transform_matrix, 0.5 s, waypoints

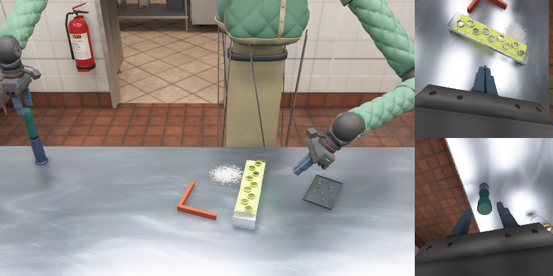R 486 -875 237, 0 1 -100, 100 -1 0, 57. L 682 52 120, 1 -62 -79, -100 0 -1, 2. Base. Camera 1617 -223 877, -83 -1 -56, -1 100 0
right matrix: 0.009 1.000 0.005 0.486 1.000 -0.009 0.008 -0.875 0.008 0.004 -1.000 0.237; gripper: 0.057
left matrix: 0.000 -1.000 0.007 0.682 -0.788 -0.004 -0.616 0.052 0.616 -0.006 -0.788 0.120; gripper: 0.002
base: 0.000 0.000 0.000

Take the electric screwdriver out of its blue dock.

right matrix: 0.009 1.000 0.005 0.488 1.000 -0.009 0.007 -0.873 0.007 0.005 -1.000 0.156
left gripper: 0.001
